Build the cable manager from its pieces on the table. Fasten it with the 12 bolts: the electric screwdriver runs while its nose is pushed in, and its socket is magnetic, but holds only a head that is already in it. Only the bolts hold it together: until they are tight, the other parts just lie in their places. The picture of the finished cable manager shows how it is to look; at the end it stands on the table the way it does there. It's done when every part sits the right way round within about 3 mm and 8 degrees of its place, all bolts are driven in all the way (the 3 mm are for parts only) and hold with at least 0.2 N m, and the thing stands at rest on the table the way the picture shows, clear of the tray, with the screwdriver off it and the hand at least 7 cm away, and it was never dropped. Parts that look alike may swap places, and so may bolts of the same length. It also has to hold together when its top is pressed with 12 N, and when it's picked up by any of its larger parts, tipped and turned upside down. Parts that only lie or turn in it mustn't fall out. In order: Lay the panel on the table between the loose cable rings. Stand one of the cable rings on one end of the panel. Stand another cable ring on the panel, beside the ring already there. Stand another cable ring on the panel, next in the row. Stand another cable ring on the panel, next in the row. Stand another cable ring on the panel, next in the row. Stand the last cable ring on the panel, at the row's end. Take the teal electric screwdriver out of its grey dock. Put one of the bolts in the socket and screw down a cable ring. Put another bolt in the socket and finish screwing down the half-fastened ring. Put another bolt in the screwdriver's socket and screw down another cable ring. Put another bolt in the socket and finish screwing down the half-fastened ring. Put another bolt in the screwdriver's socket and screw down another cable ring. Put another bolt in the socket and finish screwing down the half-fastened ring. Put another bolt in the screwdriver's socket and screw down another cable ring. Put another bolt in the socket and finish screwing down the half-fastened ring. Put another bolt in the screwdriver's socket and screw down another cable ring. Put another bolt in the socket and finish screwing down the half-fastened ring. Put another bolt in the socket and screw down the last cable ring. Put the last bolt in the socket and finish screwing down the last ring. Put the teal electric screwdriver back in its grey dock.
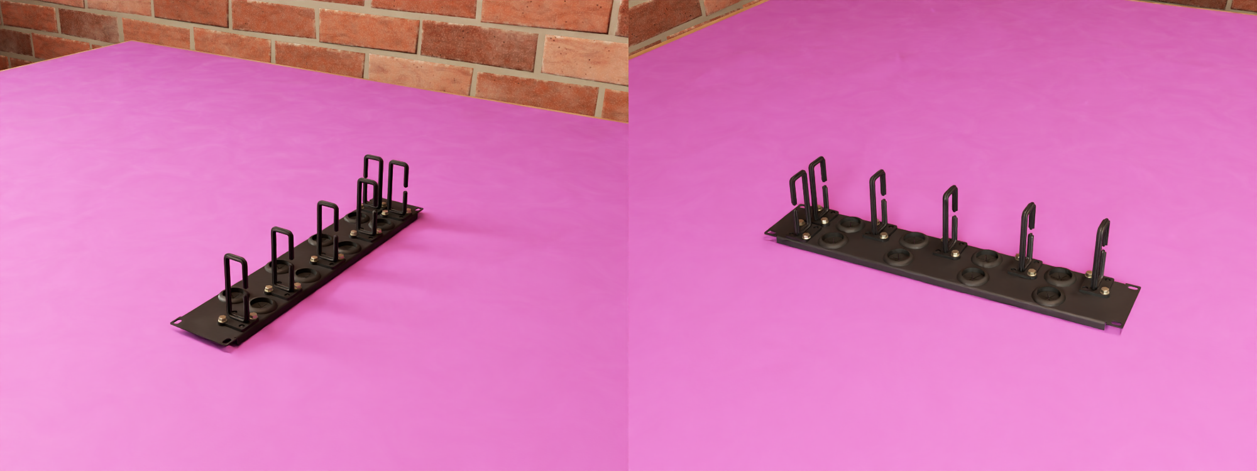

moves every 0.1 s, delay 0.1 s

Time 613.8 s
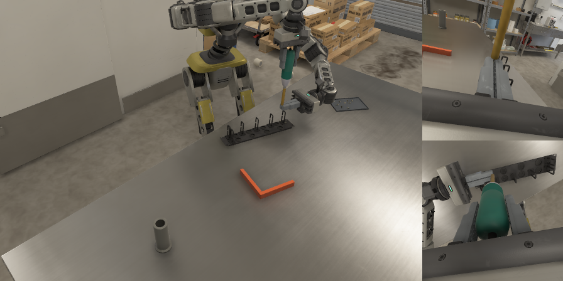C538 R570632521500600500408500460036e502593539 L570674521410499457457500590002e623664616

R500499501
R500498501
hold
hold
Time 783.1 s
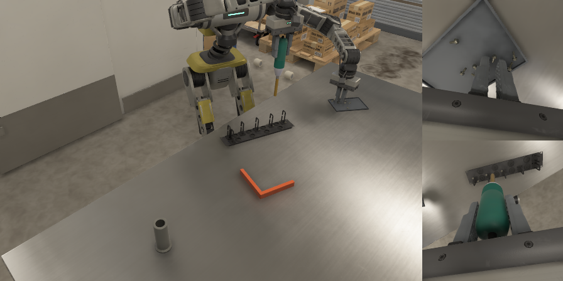C538 R563622521500600500409500460036e496589538 L648705579500600500427500568007e644645651

hold
hold
L500501500500500500494
hold
hold
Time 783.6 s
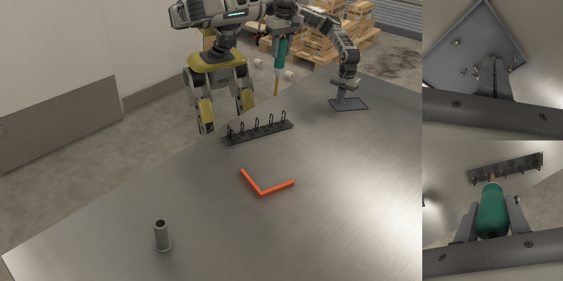C538 R563622521500600500409500460036e496589538 L648705579500600500427500568002e644645651

hold
hold
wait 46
R501499500
R510503504 L500498500
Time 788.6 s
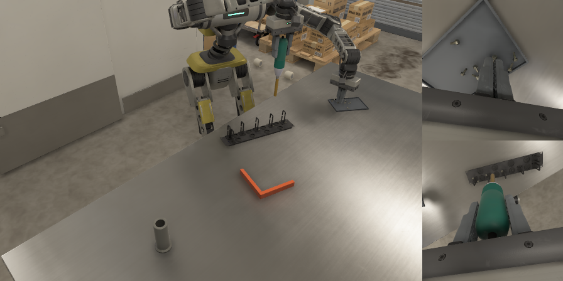C538 R563622521500600500409500460036e496589538 L648705579500600500427500568002e644645651

R522510510 L499495500
R521509511 L495489497499500503500
R509503505 L487485492497501506500
L476483483495503510500
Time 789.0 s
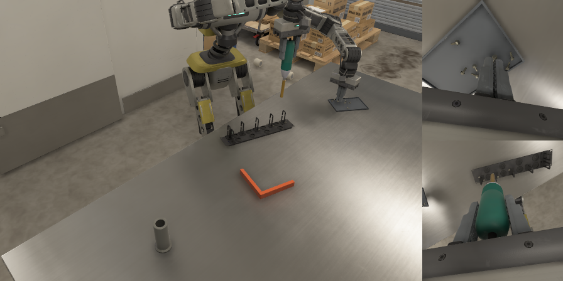C538 R570625524500600500409500460036e502590540 L646702578497600499427498569002e644644651

L467485474493505514500
L462487470491505517500
L458487470490505518500
L457487470489505517500e492516485
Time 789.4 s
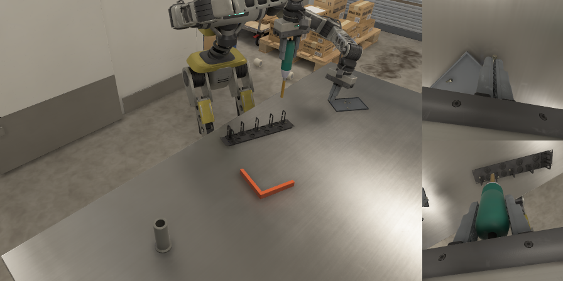C538 R570625524500600500408500460036e502590540 L631695567475596489433491574002e643647646

R500499500 L458488469489505517500
L459488469489505517500
L459486470488505517500
L459485470488504517500
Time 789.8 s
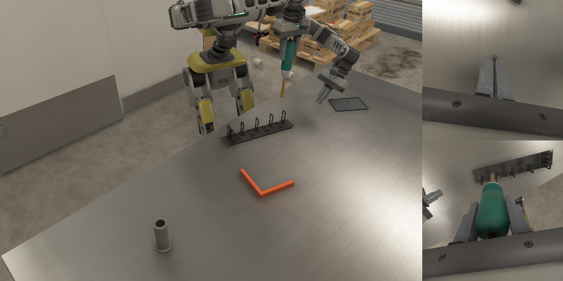C538 R570625524500600500409500460036e502590540 L613690554450584477442488581002e639654639

L459485470488504517500
L459484470487504516500
L460483470487503516500
L460483471487503516500
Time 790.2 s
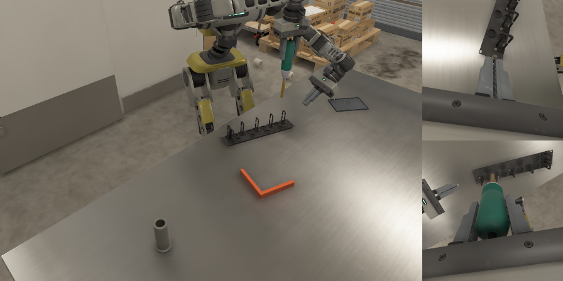C538 R570625524500600500409500460036e502590540 L595683540430563467450490586002e633660631

L461484471487503516500
L463485472487502515500
L464486473487502515500
L471489478489501512500
